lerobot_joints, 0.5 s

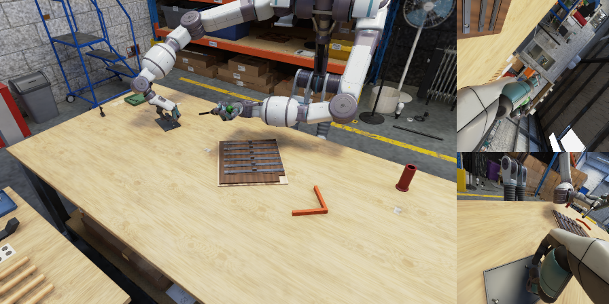R joints 70 69 -80 60 124 -83 -123, 527 -637 22, -6 0 -100, -23 97 2, 1, tips 24 43 133, 27 73 135, 9 55 93. L joints 60 4 -91 87 -74 -79 -95, 631 -251 295, 44 -25 86, -90 -6 43, 0, tips 85 -117 98, 32 -63 105, 7 -56 95. Torso joints 519. Base. Camera 1591 313 844, -70 -39 -60, -47 88 -3
{"right_j1.pos": 70.1, "right_j2.pos": 68.5, "right_j3.pos": -80.3, "right_j4.pos": 60.3, "right_j5.pos": 124.2, "right_j6.pos": -83.2, "right_j7.pos": -122.7, "right_grip.pos": 0, "right_thumb_x.pos": 23.9, "right_thumb_y.pos": 43.1, "right_thumb_z.pos": 133.0, "right_index_x.pos": 26.9, "right_index_y.pos": 73.5, "right_index_z.pos": 135.3, "right_middle_x.pos": 8.9, "right_middle_y.pos": 54.6, "right_middle_z.pos": 92.6, "left_j1.pos": 60.4, "left_j2.pos": 4.2, "left_j3.pos": -90.8, "left_j4.pos": 86.9, "left_j5.pos": -74.0, "left_j6.pos": -79.0, "left_j7.pos": -94.7, "left_grip.pos": 0, "left_thumb_x.pos": 84.9, "left_thumb_y.pos": -117.1, "left_thumb_z.pos": 98.4, "left_index_x.pos": 31.7, "left_index_y.pos": -63.2, "left_index_z.pos": 104.6, "left_middle_x.pos": 6.9, "left_middle_y.pos": -55.6, "left_middle_z.pos": 94.9, "t1.pos": 519.0, "forward.pos": 0.0, "left.pos": 0.0, "turn_left.pos": 0.0}

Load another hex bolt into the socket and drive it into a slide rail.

{"right_j1.pos": 69.5, "right_j2.pos": 68.0, "right_j3.pos": -80.2, "right_j4.pos": 59.7, "right_j5.pos": 123.9, "right_j6.pos": -82.7, "right_j7.pos": -122.9, "right_grip.pos": 0, "right_thumb_x.pos": 24.0, "right_thumb_y.pos": 42.5, "right_thumb_z.pos": 133.1, "right_index_x.pos": 26.9, "right_index_y.pos": 74.0, "right_index_z.pos": 135.3, "right_middle_x.pos": 8.9, "right_middle_y.pos": 54.6, "right_middle_z.pos": 92.7, "left_j1.pos": 60.4, "left_j2.pos": 4.2, "left_j3.pos": -90.7, "left_j4.pos": 87.1, "left_j5.pos": -73.9, "left_j6.pos": -79.0, "left_j7.pos": -94.8, "left_grip.pos": 0, "left_thumb_x.pos": 83.2, "left_thumb_y.pos": -117.9, "left_thumb_z.pos": 98.7, "left_index_x.pos": 31.7, "left_index_y.pos": -63.1, "left_index_z.pos": 101.9, "left_middle_x.pos": 6.9, "left_middle_y.pos": -56.2, "left_middle_z.pos": 91.4, "t1.pos": 519.2, "forward.pos": -0.1, "left.pos": 0.0, "turn_left.pos": 0.0}
